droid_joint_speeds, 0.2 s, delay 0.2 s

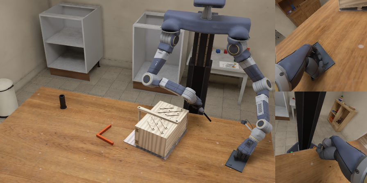R joints 24 32 -86 89 73 -98 -71, 211 -8 91, -21 -21 -95, -79 62 4, 0, tips 35 64 103, 20 38 67, 5 37 67, -9 33 63, -22 31 61. L joints 70 43 -86 57 89 -47 -56, 499 314 -1, -5 -19 -98, -87 49 -5, 0, tips 18 -36 105, 19 -56 108, 6 -45 64, -10 -42 58, -22 -41 52. Torso joints 652. Base. Camera 1864 80 1230, -81 -23 -53, -28 96 2

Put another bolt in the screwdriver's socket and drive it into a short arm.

[0.00, 0.00, 0.00, 0.00, 0.00, 0.00, 0.00, 1.00, 0.000, 0.000, 0.000, 0.000, 0.000, 0.000, 0.000, 0.000, 0.000, 0.000, 0.000, 0.000, 0.000, 0.000, 0.000, 0.02, 0.02, -0.01, 0.05, -0.02, -0.02, 0.05, 0.95, 0.000, 0.006, 0.004, 0.000, 0.000, 0.000, 0.000, 0.000, 0.000, 0.000, 0.000, 0.000, 0.000, 0.000, 0.000, 0.000, 0.000, 0.000, 0.00]
